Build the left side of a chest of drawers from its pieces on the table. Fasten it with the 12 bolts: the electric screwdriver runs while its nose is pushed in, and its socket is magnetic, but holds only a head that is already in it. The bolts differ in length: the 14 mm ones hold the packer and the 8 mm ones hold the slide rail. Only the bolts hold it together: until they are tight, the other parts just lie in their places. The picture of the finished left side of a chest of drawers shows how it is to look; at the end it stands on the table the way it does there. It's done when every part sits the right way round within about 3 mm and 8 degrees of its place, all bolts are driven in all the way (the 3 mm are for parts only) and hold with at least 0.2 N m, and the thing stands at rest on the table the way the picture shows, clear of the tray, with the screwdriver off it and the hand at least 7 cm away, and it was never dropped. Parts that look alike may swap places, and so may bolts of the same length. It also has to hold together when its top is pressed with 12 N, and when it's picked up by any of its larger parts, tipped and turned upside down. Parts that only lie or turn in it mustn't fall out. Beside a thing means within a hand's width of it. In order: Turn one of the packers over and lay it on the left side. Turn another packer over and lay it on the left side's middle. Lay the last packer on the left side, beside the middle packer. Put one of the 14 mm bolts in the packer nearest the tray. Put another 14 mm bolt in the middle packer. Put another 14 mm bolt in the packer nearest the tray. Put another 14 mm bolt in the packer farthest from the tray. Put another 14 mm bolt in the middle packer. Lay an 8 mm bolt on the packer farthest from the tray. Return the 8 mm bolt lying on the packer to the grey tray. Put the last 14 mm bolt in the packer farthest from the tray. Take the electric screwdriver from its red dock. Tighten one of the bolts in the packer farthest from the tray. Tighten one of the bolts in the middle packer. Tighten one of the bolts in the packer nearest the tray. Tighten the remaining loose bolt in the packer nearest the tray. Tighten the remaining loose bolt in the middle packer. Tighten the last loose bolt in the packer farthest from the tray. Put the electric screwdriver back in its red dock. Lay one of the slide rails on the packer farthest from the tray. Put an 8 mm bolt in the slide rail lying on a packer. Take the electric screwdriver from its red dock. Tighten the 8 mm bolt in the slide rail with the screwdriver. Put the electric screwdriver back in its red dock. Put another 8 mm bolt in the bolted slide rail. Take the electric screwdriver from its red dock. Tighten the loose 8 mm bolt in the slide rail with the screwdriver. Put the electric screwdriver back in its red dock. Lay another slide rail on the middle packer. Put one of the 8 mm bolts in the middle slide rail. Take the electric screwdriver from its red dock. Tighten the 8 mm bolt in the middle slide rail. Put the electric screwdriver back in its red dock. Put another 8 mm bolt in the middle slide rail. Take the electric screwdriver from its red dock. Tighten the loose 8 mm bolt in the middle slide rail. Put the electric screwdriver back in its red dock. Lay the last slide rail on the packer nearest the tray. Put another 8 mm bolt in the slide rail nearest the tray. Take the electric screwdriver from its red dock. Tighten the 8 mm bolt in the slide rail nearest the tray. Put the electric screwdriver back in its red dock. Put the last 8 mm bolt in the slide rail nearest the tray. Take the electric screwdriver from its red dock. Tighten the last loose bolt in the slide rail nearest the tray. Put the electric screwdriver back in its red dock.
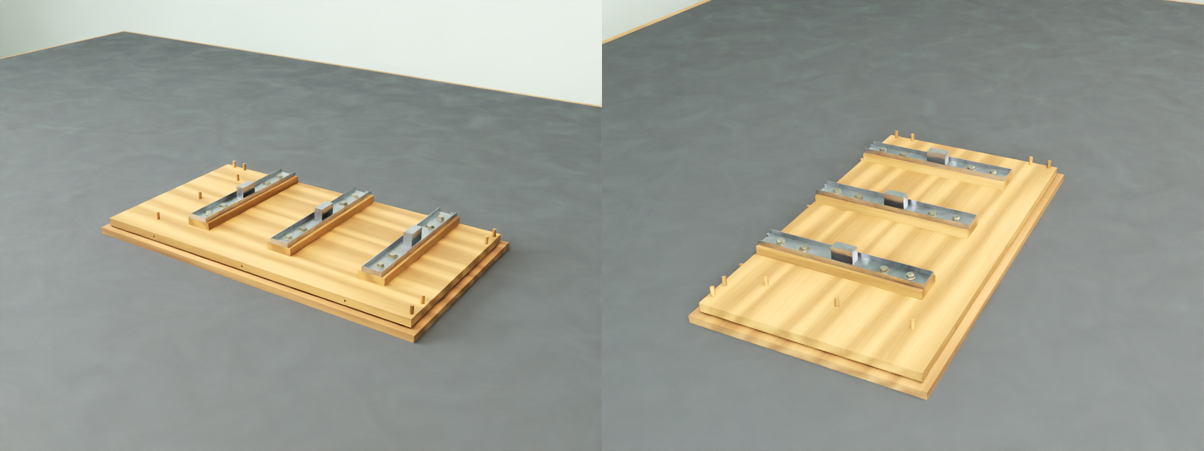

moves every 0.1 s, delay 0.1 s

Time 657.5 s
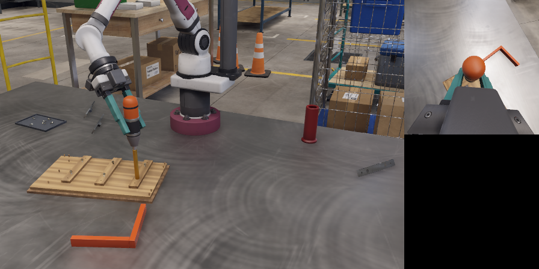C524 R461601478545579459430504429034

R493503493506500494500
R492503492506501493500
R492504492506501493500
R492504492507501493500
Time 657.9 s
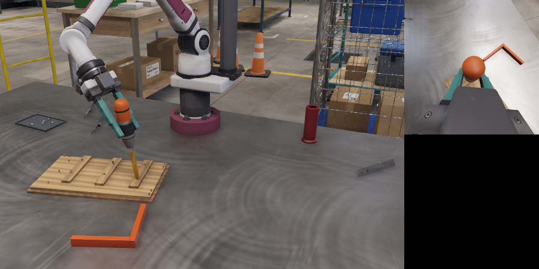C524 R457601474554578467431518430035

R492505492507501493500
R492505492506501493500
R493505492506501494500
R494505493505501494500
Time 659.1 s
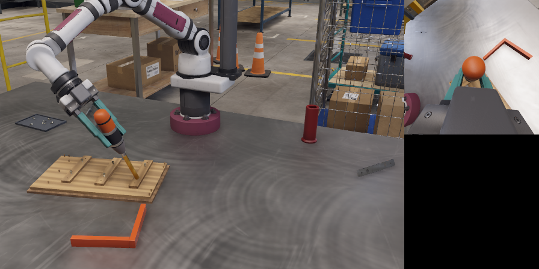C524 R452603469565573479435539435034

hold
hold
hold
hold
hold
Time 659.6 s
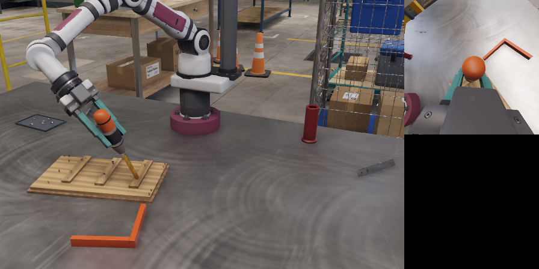C524 R452603469565573479435539435034

hold
hold
hold
hold
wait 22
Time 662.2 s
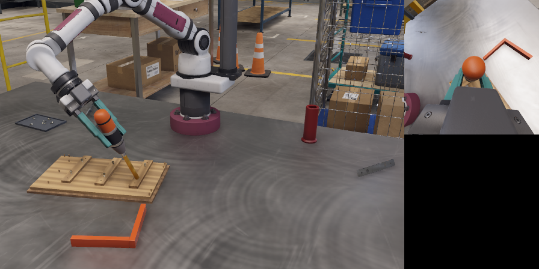C524 R452603469565573479435539435034

hold
hold
hold
hold
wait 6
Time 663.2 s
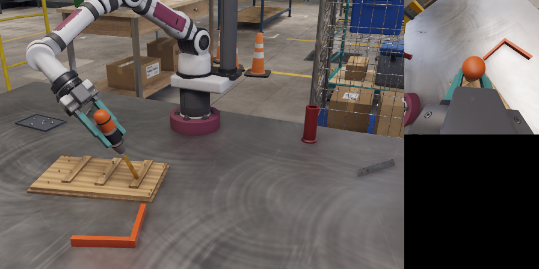C524 R452603469565573479435539435034

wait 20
R500499499
R500498499
R501496499
R501493500
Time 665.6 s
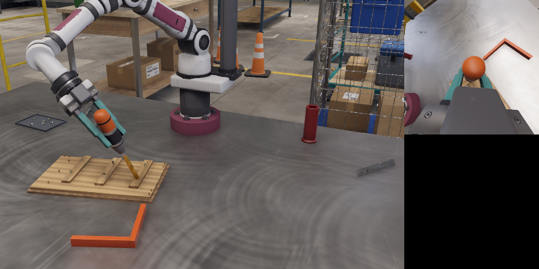C524 R452602469565573479435539435034

R500490501
R498489502499500501500
R496487503497500503500
R493487505495500504500
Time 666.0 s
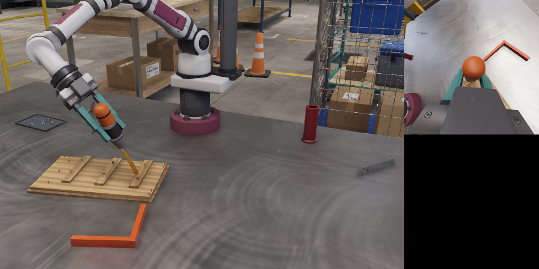C524 R451598470563574477434536434034

R490488509493500506500
R487490512492500509500
R486493514491499510500
R486496515490499510500
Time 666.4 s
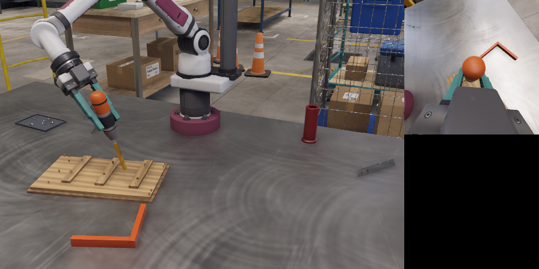C524 R446594475553578466431517430034

R487501515491500509500
R489504513493500508500
R492504510495500506500
R494503507497500504500
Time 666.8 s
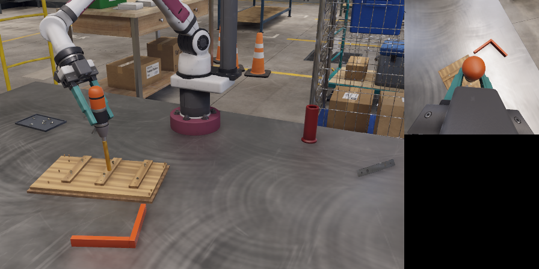C524 R442596480545579458429503429034

R497502504498499502500
R498502502
hold
hold
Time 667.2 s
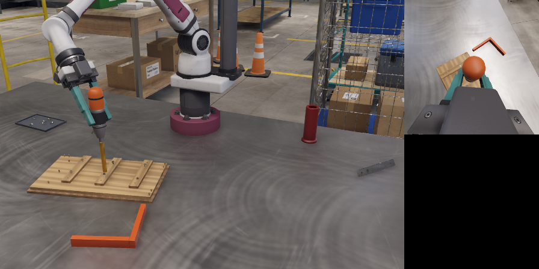C524 R441597481544579457430500429034

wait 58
R498500501
R497501503
R497501504
R498500503
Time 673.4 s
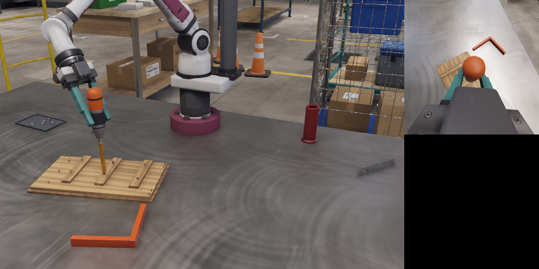C524 R440597482544579457430500429034

R499500502
R499501501
hold
R500500500
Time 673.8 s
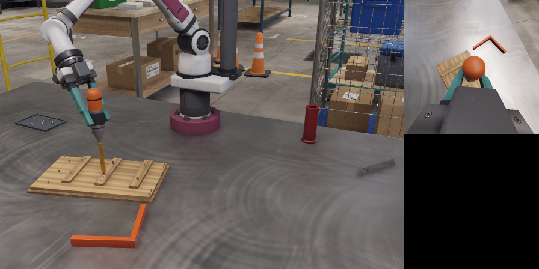C524 R439598482544579457430500429034

R501500500
R501500499
R500501499
R500502500
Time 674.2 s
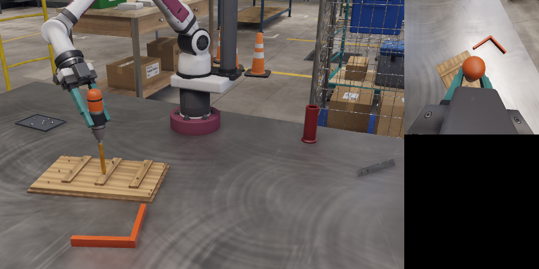C524 R440598482544579457430500429034

R500502500
hold
R500502500
R499502500
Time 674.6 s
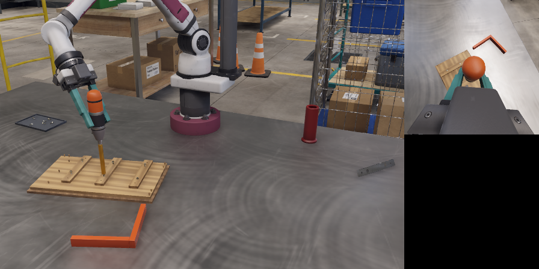C524 R439599482544579457430500429034

R499502500
R500503500
R501504500
R501504500
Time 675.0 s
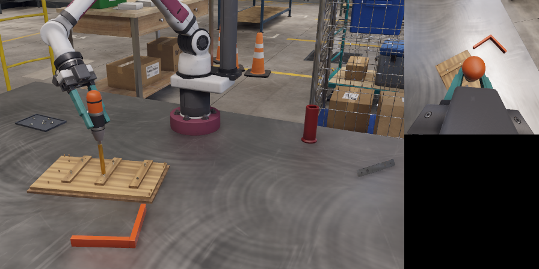C524 R439599482544579457430500429034

R501504500
R500505500
hold
R500504500
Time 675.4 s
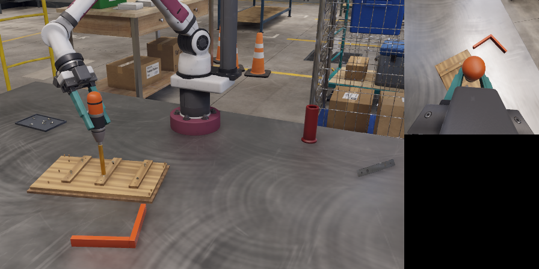C524 R439600482544579457430500429034

hold
hold
hold
hold
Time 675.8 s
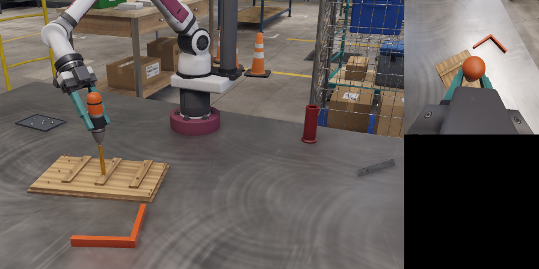C524 R439600482544579457430500429034

hold
hold
R500504500
hold
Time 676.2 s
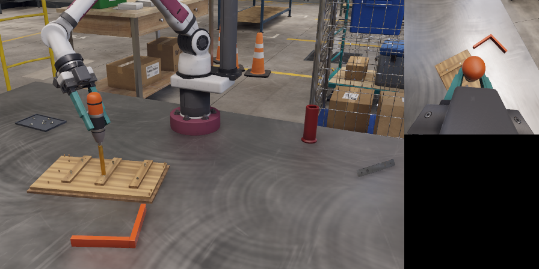C524 R439600482544579457430500429034

hold
hold
hold
hold
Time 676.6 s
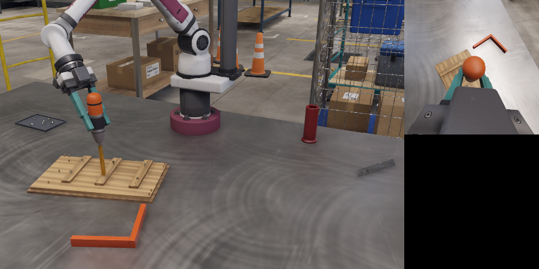C524 R439600482544579457430500429034

hold
hold
hold
hold
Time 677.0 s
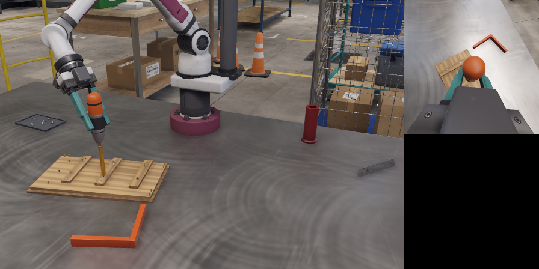C524 R439600482544579457430500429034

R501503500
hold
hold
R500503500
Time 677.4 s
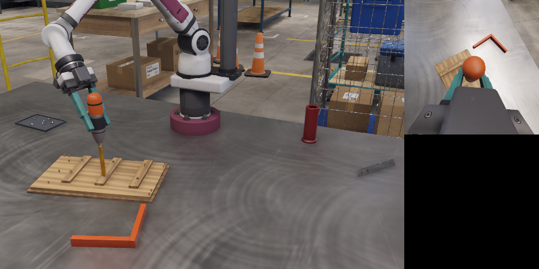C524 R439600482544579457430500429034

hold
hold
R500504500
hold
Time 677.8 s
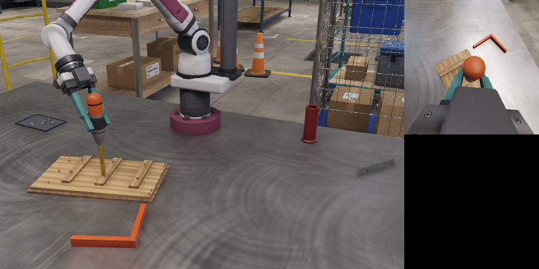C524 R439601482544579457430500429034

hold
hold
R500503500
hold
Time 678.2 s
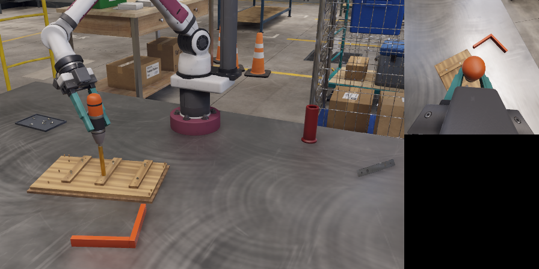C524 R439601482544579457430500429034

hold
R500503499
hold
hold
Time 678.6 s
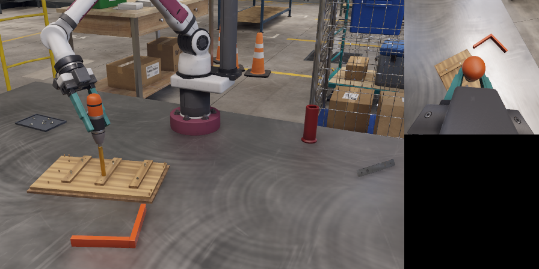C524 R439601482544579457430501429034

R500503500
hold
hold
R500503500
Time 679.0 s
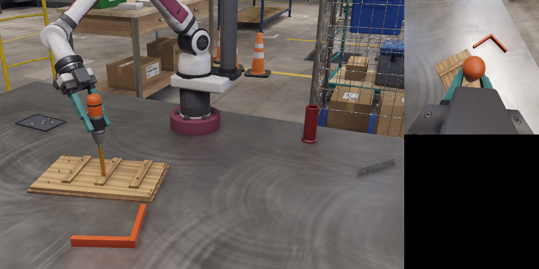C524 R439601482544579457430501429034

hold
hold
R500503500
R500504500
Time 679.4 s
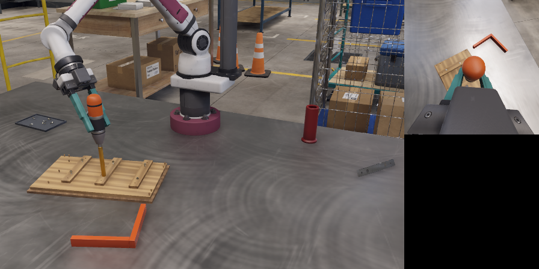C524 R439601482544579457430501429034

hold
hold
hold
hold
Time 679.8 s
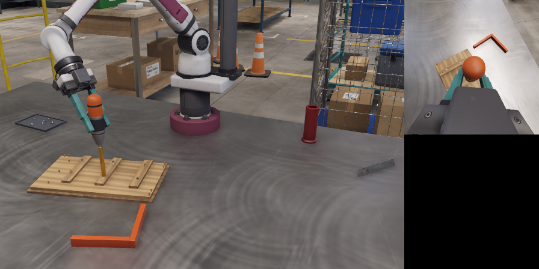C524 R439601482544579457430501429034

hold
hold
hold
hold
hold
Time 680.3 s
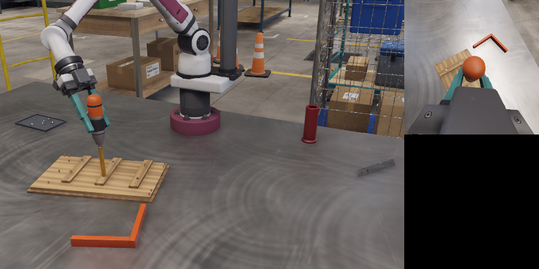C524 R439601482544579457430501429034

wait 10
R500502499
R500501499501500500500
R499501497502500498500
R496502495504500497500
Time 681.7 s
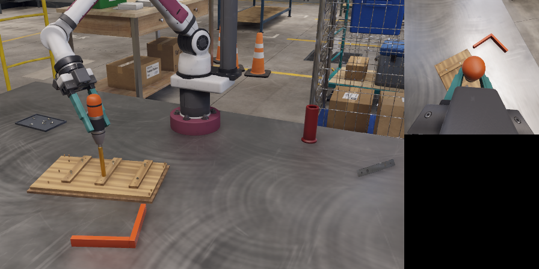C524 R439601482545579458430502429034

R494503494505500495500
R493503493506501494500
R492503492507501493500
R491504491507502493500
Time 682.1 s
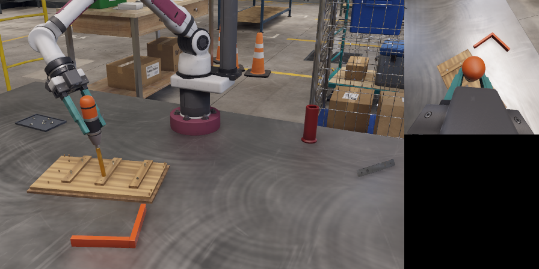C524 R436601479553578467431516429034

R492505491507501493500
R492505491506501493500
R493505492506501493500
R493505492505501494500
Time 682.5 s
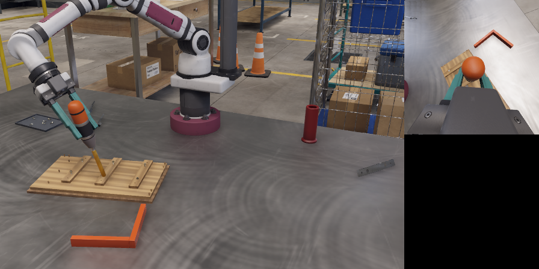C524 R433602476560576474433529432034

R494505493504501494500
R496505495503501495500
R497503497502501497500
hold
